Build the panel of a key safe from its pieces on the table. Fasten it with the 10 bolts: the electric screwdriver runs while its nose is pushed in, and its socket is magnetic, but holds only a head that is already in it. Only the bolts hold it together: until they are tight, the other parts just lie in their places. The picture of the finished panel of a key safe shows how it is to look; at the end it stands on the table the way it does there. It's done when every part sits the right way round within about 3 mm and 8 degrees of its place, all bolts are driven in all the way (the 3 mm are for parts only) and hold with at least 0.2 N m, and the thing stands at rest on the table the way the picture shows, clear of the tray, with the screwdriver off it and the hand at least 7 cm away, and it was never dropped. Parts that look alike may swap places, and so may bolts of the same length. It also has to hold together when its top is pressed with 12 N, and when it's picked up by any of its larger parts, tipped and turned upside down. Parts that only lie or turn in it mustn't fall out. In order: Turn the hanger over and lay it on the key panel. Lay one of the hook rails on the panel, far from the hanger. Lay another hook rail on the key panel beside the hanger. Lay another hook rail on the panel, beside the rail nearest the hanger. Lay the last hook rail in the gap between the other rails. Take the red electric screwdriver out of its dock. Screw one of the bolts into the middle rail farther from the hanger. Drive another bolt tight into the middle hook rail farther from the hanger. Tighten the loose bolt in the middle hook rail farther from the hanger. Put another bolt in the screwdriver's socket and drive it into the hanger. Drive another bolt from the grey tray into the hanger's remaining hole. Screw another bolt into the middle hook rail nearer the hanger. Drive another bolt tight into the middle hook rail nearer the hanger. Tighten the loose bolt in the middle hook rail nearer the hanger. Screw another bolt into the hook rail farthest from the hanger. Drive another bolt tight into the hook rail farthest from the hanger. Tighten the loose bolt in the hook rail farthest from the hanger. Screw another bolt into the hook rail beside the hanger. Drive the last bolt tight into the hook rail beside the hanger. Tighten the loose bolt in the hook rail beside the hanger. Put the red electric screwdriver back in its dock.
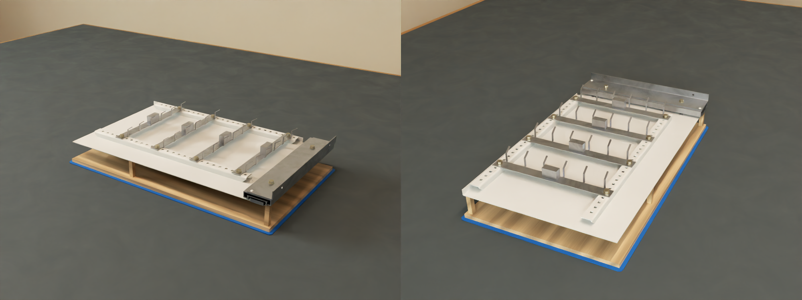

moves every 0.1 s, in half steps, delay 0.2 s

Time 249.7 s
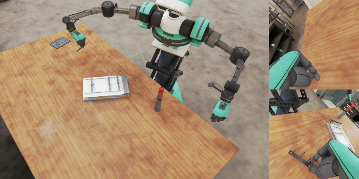C547 R409750595499600502588502452000t516539625i517557627m506544564r490543557l479541552e459694638 L626745424500600500549500587000t510444618i520463618m506455563r490457556l479458551e680700518

hold
hold
B499500504
B498500515
B496500529
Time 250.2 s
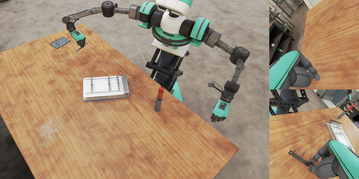C547 R409750595499600502588502452000t516538625i516556626m506544564r490543557l479541552e459694638 L626745424500600500549500587000t510444618i520463618m506455563r490457556l479458551e680700518

B494500542
B492500554
B491500565
B489500573
B488500578
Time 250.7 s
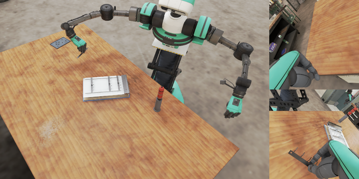C547 R414750573498600502594502465000t516538625i516556626m506544564r490543557l479541552e458694626 L652745433500600500537500593000t510444618i520463618m506455563r490457556l479458551e691700531

B488500580
B489500580
B489500577
Rt500510497 B490500572
R499500501499500499500 B491500564
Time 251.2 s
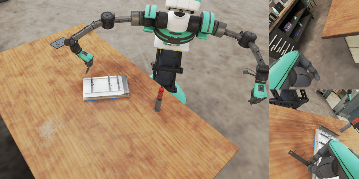C547 R434750533498600501600502491000t516538625i516556626m506544564r490543557l479541552e461694596 L701745462500600500511500599000t510444618i520463618m506455563r490457556l479458551e711700566

B492501554
B494501541
B496500527
B498500513
R499502499
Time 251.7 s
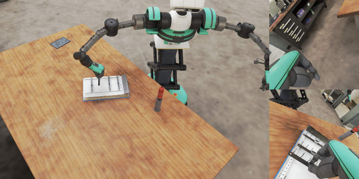C547 R454750509498600500599502510000t515538625i516556626m506544564r490543557l479541552e470694573 L729745490499600499491501600000t510444618i520463618m506455563r490457556l479458551e720700597

hold
hold
hold
hold
hold
hold
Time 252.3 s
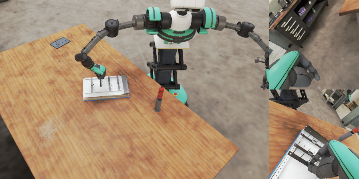C547 R455750507498600500599501512000t515538625i516556626m506544564r490543557l479541552e471694571 L731745492500600500490500599000t510444618i520463618m506455563r490457556l479458551e720700600

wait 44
R500502500
R499514499500498500500
R499528496
R499542493500496500500
R499544496
R499534499
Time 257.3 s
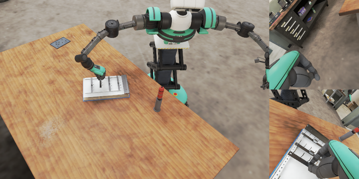C547 R455753507499600500599501513000t515538625i516556626m506544564r490543557l479541552e471695570 L731745492500600500490500600000t510444618i520463618m506455563r490457556l479458551e720700600

R499520501
hold
hold
hold
hold
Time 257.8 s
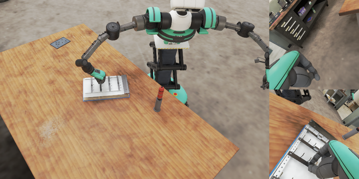C547 R455761506499600500599501514000t515538625i516556626m506544564r490543557l479541552e473697567 L731745492500600500490500600000t510444618i520463618m506455563r490457556l479458551e720700600

hold
hold
hold
hold
hold
R500500500
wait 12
R501500499500498500500
R501502499
R501504499
R500504500
hold
hold
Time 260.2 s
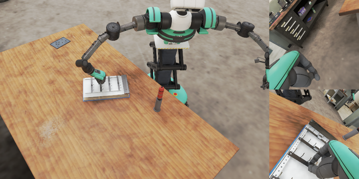C547 R455761506499600500599501515000t515538625i516556626m506544564r490543557l479541552e473697566 L731745492500600500490500600000t510444618i520463618m506455563r490457556l479458551e720700600

hold
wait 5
Rt500508498i501492498
Rt500503499i500497499
Rt500499500i500501500
Rt500499500
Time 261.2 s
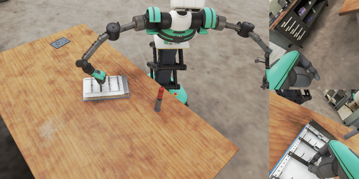C547 R455762506499600500599501515000t515538625i516556626m506544564r490543557l479541552e473697566 L731745492500600500490500600000t510444618i520463618m506455563r490457556l479458551e720700600

Rt500498500i500502500
Rt500498500i500502500
Rt500495499i499505499m500500501r500500501l500500501
Rt500492499i499508499m500499505r500498503l500499504
Rt500494499i499506499m500500504r500499503l500499503
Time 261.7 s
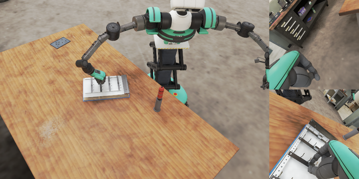C547 R455762506498600500599501515001t515536625i516558626m506544564r490543557l479541552e473697566 L731745492500600500490500600000t510444618i520463618m506455563r490457556l479458551e720700600

Rm500500503
Rm500500502r500500502l501498503
R500496500m500500502r500500502
R499492501m500500502
R499480501i500499500m500500502r500500502l500500502
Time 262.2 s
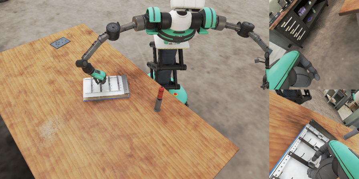C547 R455762506498600500599501515010t515529624i515565625m506544569r490541561l479539556e473697566 L731745492500600500490500600000t510444618i520463618m506455563r490457556l479458551e720700600

R499470501t500501500i500499500m500500502r500500502
R500462500m500500502r500500502
R503460500m500500502r500500502l500501501
R501472501m500500502
Rr500499501
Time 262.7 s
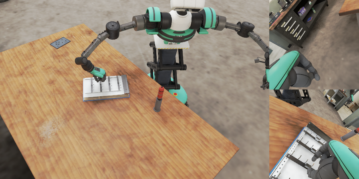C547 R455755506498600500599501515010t515529624i515564625m507544572r490541564l479538559e473696568 L731745492500600500490500600000t510444618i520463618m506455563r490457556l479458551e720700600

R500498500r500499501
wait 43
Lt507492496i501503498m500501501
Lt504508504i499490505m500504512r500503505l500501501
Lt499535509i498461510m498492542r499505528l503507514
Lt499549508i501438507m497464559r498478559l502499542
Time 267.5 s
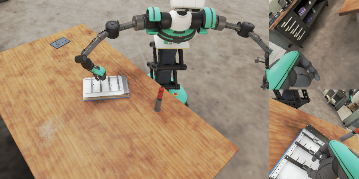C547 R455753506498600500599501515009t515530624i515564625m507543574r490540566l479539560e472695568 L731745492500600500490500600000t510444618i519463618m506455563r490457556l479458551e720700600

Lt502560504i499441506m497439551r497441560l496466556
Lt506541498i503467498m499443524r498437538l492434539
Lt506524496i502485496l494441513
Lm501488499r500485499l494466495
Lr500490498l498487494
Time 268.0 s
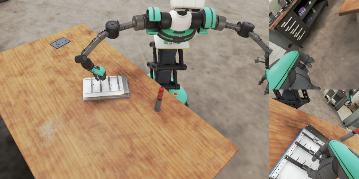C547 R455753506498600500599501515009t515530624i515564625m507543574r490540566l479539560e472695568 L731745492500600500490500600071t510496626i519404627m503415625r488426621l480447603e720700600

hold
hold
hold
hold
hold
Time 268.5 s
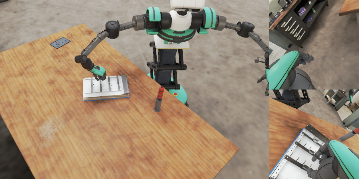C547 R455753506498600500599501515009t515530624i515564625m507543574r490540566l479539560e472695568 L731745492500600500490500600096t515512623i521396625m504394625r487393621l472396602e720700600

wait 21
L500498500t500498501i500503501m500503500r500503500l500502501
R500496500 L500486500t500492501i500508501m500508500r500509500l500506503
R500494500 L496474501500502500500i500507501m500501500r500506500l500504502
R499492499 L476458501500510494500t500488503i500505501m500503500r500506500l500503502
R499492499 L455450498500520492500t500475504i500508501m500506501r500503500
R500490500 L427450495499530487500t501461501i500515500m500512500
R500490500 L408460493499540484500t501462498i500515500m500511500
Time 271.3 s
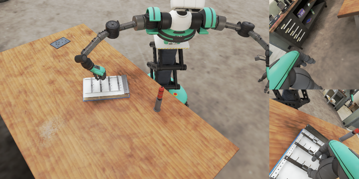C547 R455752506499600500599501515009t515530624i515564625m507543574r490540566l479539560e472695568 L728739492502600500494500600083t515502625i520408628m504398625r487401621l472403606e720699600

R501490499500502500500 L397464495498544480500t501473496i500511499m500508500r500502500l500501501
R503490497 L397466495498544480500t499520499i501499498m500513500r500518500l500510503
R507490496500504500500 L394470495496546481500t499526499i501493497m500507500r500513500l500512503
R509488495500506500500 L394476495495546483500t499531499i501487497m500498499r500504500l500504501
R510488493500508500500 L391482498492546483500t500521498i500484498m500488499r500489500l500493498
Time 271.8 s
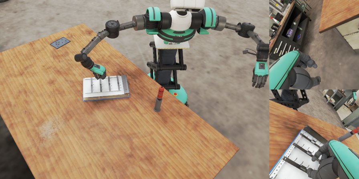C547 R455749506498600500599501514009t515530624i515564625m507543574r490540566l479539560e472694568 L705729490517598495529500596037t516472626i521424627m504416626r487412622l472409609e720699597

R510488493500508500500 L391488501489546483500i500488500m500489500l499488496e494502479
R510486493500506500500 L392494499488546484500i500493500l499491497
R512486492499506499500 L393496496486544485500
R515492489499510499500 L394502495486544485500
R519496485500512500500 L394502498485542487500
